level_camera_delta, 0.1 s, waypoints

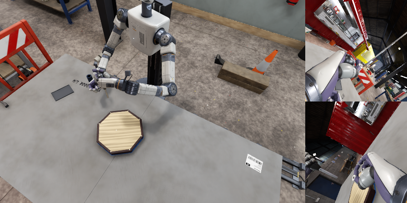R -332 865 640, 60 -19 -78, -79 0 -61, 0, tips 18 41 106, 19 54 107, 6 45 63, -10 43 56, -22 42 51. L -282 635 600, -66 -8 75, 74 14 66, 0, tips 36 -63 103, 20 -36 70, 6 -34 70, -9 -31 65, -21 -29 64. Base. Camera 1048, 4 84 54, 100 -5 0

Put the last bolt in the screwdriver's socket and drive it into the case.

R500500501501500501500t501503499i501496497m500500501r500500500l501499501 L500500500499500500500t499497499i501492487m500489488r498489489l499488484 B500500500
